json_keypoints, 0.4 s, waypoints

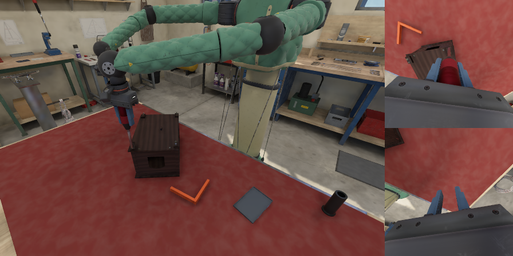R 801 -586 1041, 0 0 -100, 70 -71 0, 30. L 995 -105 1078, 1 2 -100, 34 -94 -2, 36. Base. Camera 1266 454 1434, -63 -53 -56, -65 76 1
{"right": {"points": [800.7, -586.2, 1161.4, 783.0, -568.3, 1041.4, 818.3, -603.8, 1041.4]}, "left": {"points": [993.1, -108.4, 1197.8, 1004.3, -132.0, 1077.3, 984.9, -79.0, 1078.4]}, "base": [0.0, 0.0, 0.000]}

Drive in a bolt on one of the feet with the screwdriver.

{"right": {"points": [801.1, -586.8, 1160.8, 783.5, -568.7, 1040.9, 818.8, -604.2, 1040.8]}, "left": {"points": [993.5, -108.6, 1214.2, 997.1, -117.9, 1094.2, 990.3, -99.1, 1094.2]}}
